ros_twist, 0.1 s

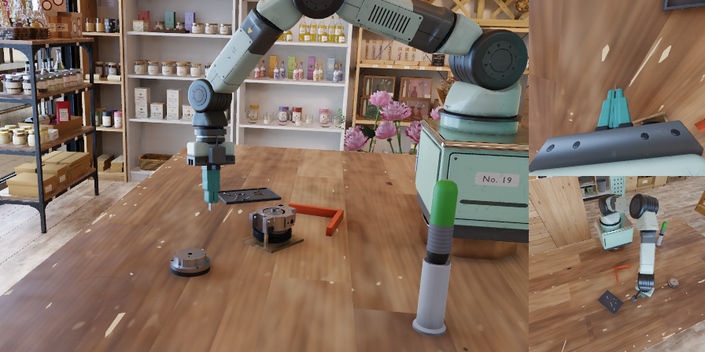R 554 -13 57, -5 14 -99, -83 -56 -4, 1. Camera 312 1167 430, 10 -96 -26, -99 -11 3

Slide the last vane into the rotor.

twist: {linear: {x: 0.027, y: 0.086, z: 0.102}, angular: {x: 0.28, y: -0.33, z: -0.95}}
gripper: {position: 0.000}
